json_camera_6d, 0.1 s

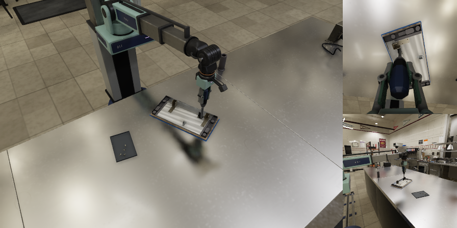R 150 -73 1042, 2 67 74, -72 52 -46, 30. Base. Camera 1647, -1 -67 -74
{"arm": {"position": [0.150, -0.073, 1.042], "rotation": [0.693, 0.525, -0.494, -0.721, 0.522, -0.456], "gripper": 0.030}, "base": [0.000, 0.000, 0.000]}

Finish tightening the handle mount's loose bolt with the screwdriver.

{"arm": {"position": [0.150, -0.067, 1.049], "rotation": [0.692, 0.527, -0.493, -0.721, 0.521, -0.457], "gripper": 0.001}, "base": [0.000, 0.000, 0.000]}
